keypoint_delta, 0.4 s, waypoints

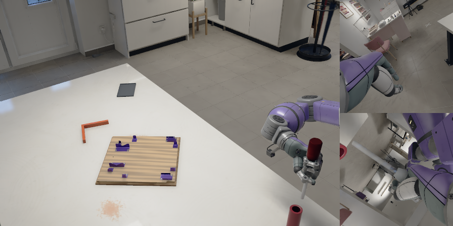R 349 717 721, -28 5 -96, 96 5 -28, 0, tips 35 64 102, 21 41 64, 6 40 64, -10 38 59. L 539 664 214, 0 100 0, 69 0 73, 5, tips 15 -32 124, 15 -62 125, 7 -44 74, -10 -41 66. Base. Camera 983, -3 55 84, 100 6 0

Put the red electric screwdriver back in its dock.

R494499493499501499499501500t500500500i501507495m500506497r500502498 L500500500t500501500m500500500r500500500
